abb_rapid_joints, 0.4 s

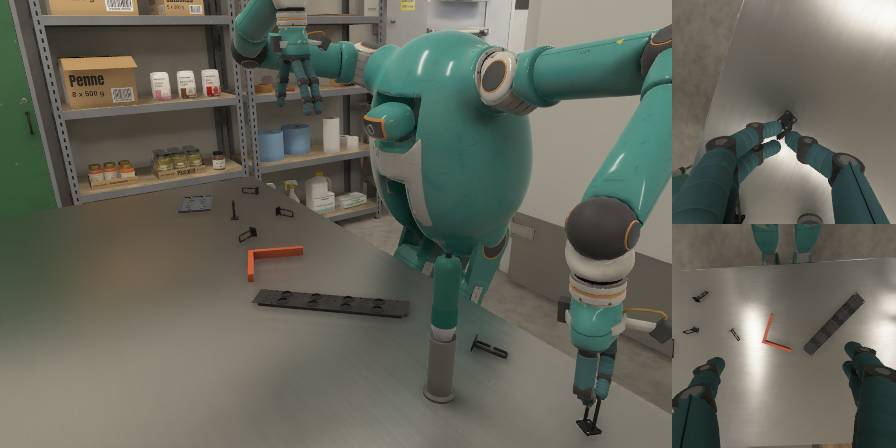R joints 104 38 -48 104 104 -114 3, 371 -27 1130, 0 0 -100, 0 100 0, 126, tips 0 -75 146, 12 74 147, -12 74 147. L joints 33 104 -59 87 -75 59 15, 290 633 818, -12 5 -99, 93 37 -9, 3, tips 0 10 144, 12 -10 145, -12 -10 145. Torso joints 468. Base. Camera 835 908 1259, -48 -80 -36, -86 52 -2
T_ROB_R: MoveAbsJ [103.7,37.7,-47.5,104.0,104.2,-114.2,3.1], vmax, fine, tool0;
T_ROB_R: g_MoveTo 126.1;
T_ROB_R: Set_thumb [0.0,-74.9,145.6];
T_ROB_R: Set_index [11.5,73.6,146.7];
T_ROB_R: Set_middle [-11.5,73.7,146.7];
T_ROB_L: MoveAbsJ [33.2,103.6,-59.3,87.2,-75.2,59.2,14.8], vmax, fine, tool0;
T_ROB_L: g_MoveTo 2.9;
T_ROB_L: Set_thumb [0.0,9.6,143.6];
T_ROB_L: Set_index [11.5,-10.4,145.3];
T_ROB_L: Set_middle [-11.5,-10.4,145.3];
Set_torso [468.2];
Set_base [0.0,0.0,0.0];

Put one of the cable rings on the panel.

T_ROB_L: MoveAbsJ [33.2,103.8,-59.2,87.4,-75.1,59.3,14.8], vmax, fine, tool0;
T_ROB_L: g_MoveTo 0.4;
T_ROB_L: Set_thumb [0.0,8.1,143.6];
T_ROB_L: Set_index [11.5,-9.0,145.3];
T_ROB_L: Set_middle [-11.5,-9.0,145.3];
